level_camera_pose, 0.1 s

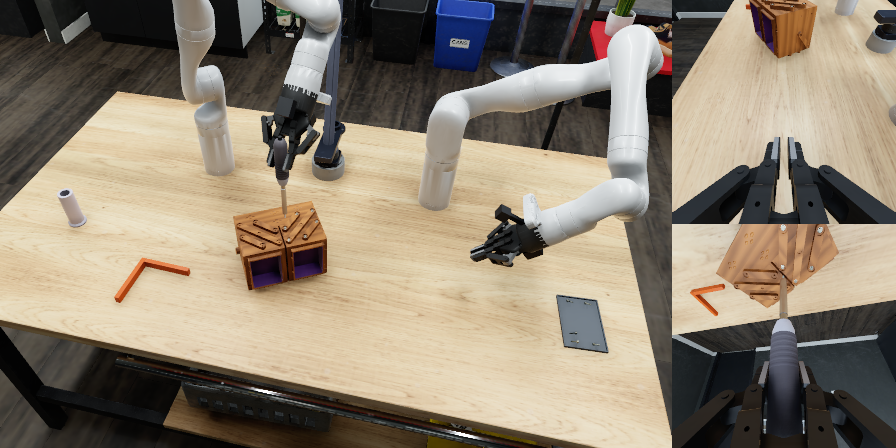R -109 699 900, -29 75 -60, 90 -1 -44, 29. L 339 897 815, -73 67 16, 21 0 98, 8. Camera 1046, 1 70 71, 100 -1 0
R473675475471575440590499456029 L585724454427567516521500598008

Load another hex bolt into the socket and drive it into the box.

R462676478471575441590500456000 L598728452439578514522500597009
